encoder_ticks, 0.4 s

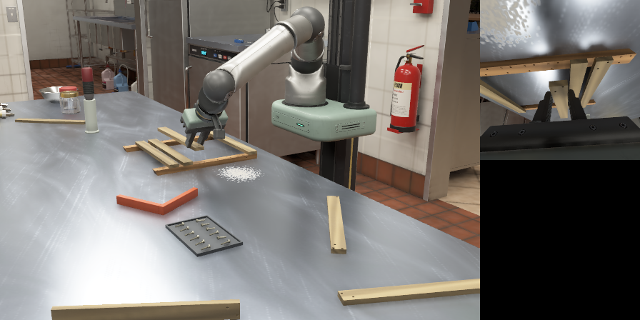R joints -57 66 -45 66 6 77 115, 585 237 67, 1 -63 -78, 100 1 1, 26. Torso joints 449. Base. Camera 1177 1520 455, -47 -83 -30, -87 50 0
1399,2801,1531,2800,2120,2923,3352,26,449,0,0,2048

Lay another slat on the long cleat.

1394,2819,1539,2807,2127,2906,3366,0,449,0,0,2048
